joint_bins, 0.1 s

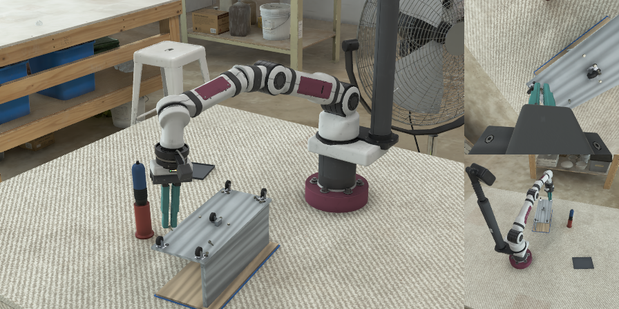R joints 6 60 36 -32 95 91, 570 -77 170, 7 -7 -100, -82 57 -10, 6. Camera 1475 824 887, -71 -57 -41, -61 79 -3

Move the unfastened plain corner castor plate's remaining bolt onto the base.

126 119 149 136 113 151 23
